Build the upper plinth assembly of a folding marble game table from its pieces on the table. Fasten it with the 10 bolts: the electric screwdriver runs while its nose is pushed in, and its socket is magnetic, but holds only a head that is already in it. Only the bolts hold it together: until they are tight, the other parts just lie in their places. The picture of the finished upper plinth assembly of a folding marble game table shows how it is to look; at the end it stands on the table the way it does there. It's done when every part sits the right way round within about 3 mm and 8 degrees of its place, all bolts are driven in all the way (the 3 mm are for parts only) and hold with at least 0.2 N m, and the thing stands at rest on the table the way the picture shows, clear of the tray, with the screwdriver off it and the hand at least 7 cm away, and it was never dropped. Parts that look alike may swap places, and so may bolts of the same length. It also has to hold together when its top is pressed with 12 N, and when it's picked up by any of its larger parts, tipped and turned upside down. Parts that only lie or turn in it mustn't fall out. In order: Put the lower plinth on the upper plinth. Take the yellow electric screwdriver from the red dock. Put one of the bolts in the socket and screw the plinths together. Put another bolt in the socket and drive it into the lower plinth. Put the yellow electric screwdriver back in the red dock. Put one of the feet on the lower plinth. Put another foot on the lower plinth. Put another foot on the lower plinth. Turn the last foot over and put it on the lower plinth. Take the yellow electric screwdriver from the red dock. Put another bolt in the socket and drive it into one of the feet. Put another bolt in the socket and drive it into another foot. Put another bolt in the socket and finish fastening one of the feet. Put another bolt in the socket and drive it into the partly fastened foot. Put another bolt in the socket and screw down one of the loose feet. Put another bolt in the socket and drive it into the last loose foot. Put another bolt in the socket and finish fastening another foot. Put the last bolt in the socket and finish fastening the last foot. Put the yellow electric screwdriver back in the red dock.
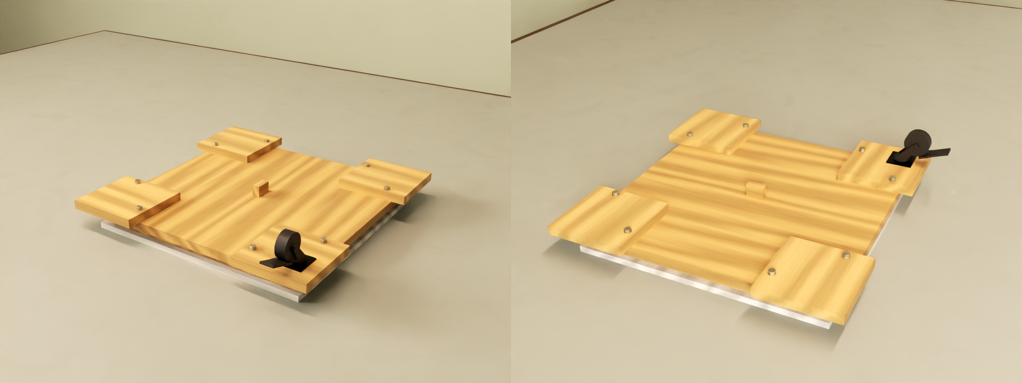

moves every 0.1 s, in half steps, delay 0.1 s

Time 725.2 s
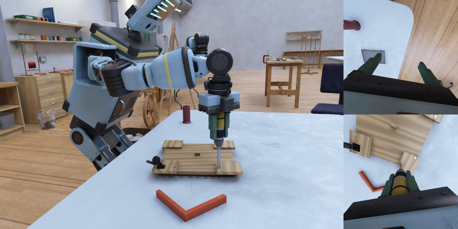C514 R531563428499600501589500545030e459519449 L544541643500600501531499595100e514514708

R500472502
R499452506
R498442516500498500500
R497446534500494500500
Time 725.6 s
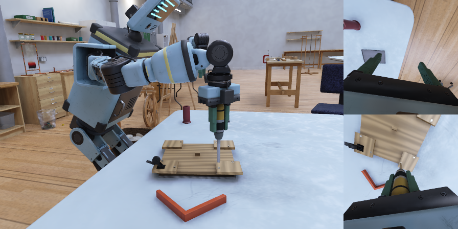C514 R531556429499600502589500545030e459517449 L544541643500600501531499595100e514514708

R495458552500492500500
R492472574500490500500
R489484593502488502500e483492493
R487490603502486502500
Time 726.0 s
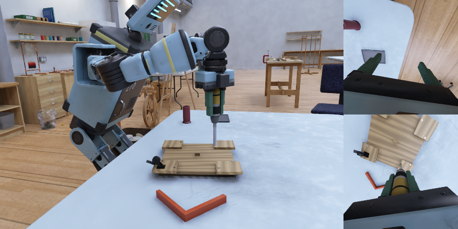C514 R530548442499600501586500551030e457515448 L544541643500600501531499595100e514514708

R487490605502484500500e492488497
R489496607502484500500e500488500
R490494610502484500500
R490494610502484500500e517488508
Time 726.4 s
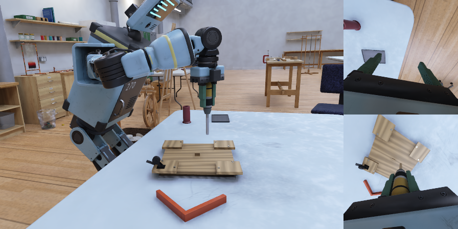C514 R527546464499600501580500560030e455512447 L544541643500600501531499595100e514514708

R490492610500484500500e523480511 Le500502500
R491492608500486500500
R490494610502484502500
R492490610502484502500e545488525
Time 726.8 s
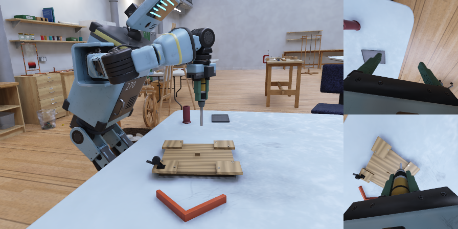C514 R525545487498600501572501569030e460510450 L544541643500600501531499595100e514514708

R492492612502484500500e546472529
R490494610500486500500
R490496610500486500500e553482540
R488498609502484500500
